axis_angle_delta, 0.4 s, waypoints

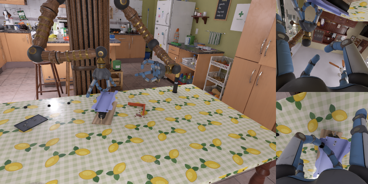R 432 -3 860, 0 0 -100, 86 51 0, 14, tips 0 -17 163, 133 0 168, 0 17 163, -132 0 168. L 548 249 1031, 1 -100 0, 50 0 -87, 28, tips 0 24 163, 144 0 159, 0 -24 163, -143 0 160. Base. Camera 1577 -232 1394, -83 37 -42, 38 92 6

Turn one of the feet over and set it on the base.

right position: -0.1 0.0 -0.2; rotation: 0.91 -0.18 0.38 0.1; gripper: 0.0; thumb: 0.0 0.1 -0.1; index: 0.5 0.0 -0.4; middle: 0.0 -0.3 -0.2; ring: 0.0 0.0 0.0
left position: 0.0 0.0 0.0; gripper: 2.8; thumb: 0.0 0.0 0.0; index: 0.3 0.0 -0.3; middle: 0.0 0.1 0.0; ring: -0.4 0.0 -0.4
base: 0.0 0.0 0.0
